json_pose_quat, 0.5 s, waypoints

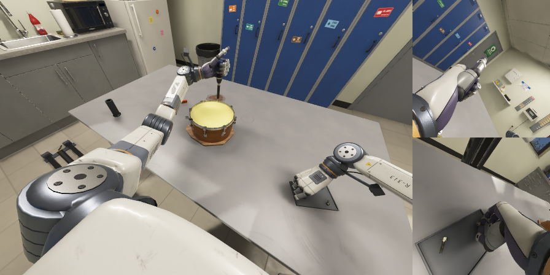R 485 -166 -2, 0 0 -100, -82 57 0, 0, tips 18 39 105, 19 54 106, 6 45 63, -10 43 56, -22 42 51. L 728 295 316, 0 -99 10, -99 -2 -16, 0, tips 66 -95 80, 21 -37 70, 5 -35 68, -12 -33 66, -27 -37 69. Base. Head 32 48. Camera 117 43 557, 57 36 -74, 54 -84 0
{"right": {"position": [0.485, -0.166, -0.002], "rotation": [0.000, 0.466, -0.885, -0.001], "gripper": 0.000, "thumb": [0.018, 0.039, 0.105], "index": [0.019, 0.054, 0.106], "middle": [0.006, 0.045, 0.063], "ring": [-0.010, 0.043, 0.056], "little": [-0.022, 0.042, 0.051]}, "left": {"position": [0.728, 0.295, 0.316], "rotation": [0.481, 0.433, -0.511, 0.566], "gripper": 0.000, "thumb": [0.066, -0.095, 0.080], "index": [0.021, -0.037, 0.070], "middle": [0.005, -0.035, 0.068], "ring": [-0.012, -0.033, 0.066], "little": [-0.027, -0.037, 0.069]}, "base": [0.000, 0.000, 0.000], "head": [0.566, 0.831]}

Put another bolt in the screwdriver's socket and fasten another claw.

{"right": {"position": [0.485, -0.166, 0.000], "thumb": [0.020, 0.053, 0.097], "index": [0.022, 0.041, 0.099], "middle": [0.006, 0.045, 0.064], "ring": [-0.011, 0.043, 0.056], "little": [-0.021, 0.041, 0.051]}, "left": {"position": [0.728, 0.295, 0.317], "rotation": [0.479, 0.434, -0.513, 0.565], "thumb": [0.064, -0.096, 0.080], "index": [0.022, -0.038, 0.066], "middle": [0.005, -0.038, 0.062], "ring": [-0.012, -0.035, 0.061], "little": [-0.027, -0.038, 0.067]}}
